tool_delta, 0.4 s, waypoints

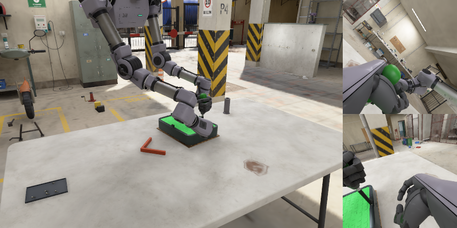R 142 511 1079, -3 72 69, 99 12 -8, 1, tips 15 35 108, 22 58 110, 5 44 75, -11 40 66, -27 38 59. L 118 398 1153, -67 0 -74, -74 3 67, 0, tips 15 -22 123, 19 -28 114, 5 -43 76, -11 -39 75, -27 -36 73. Base. Camera 641, 0 37 93, 100 1 0

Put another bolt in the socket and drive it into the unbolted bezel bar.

R501501500500500500501t500500500i500499500m500500499r500500500l500500500 L500500499500499500500t505482497i499515486m500501496r500499491l500499486 B499505495
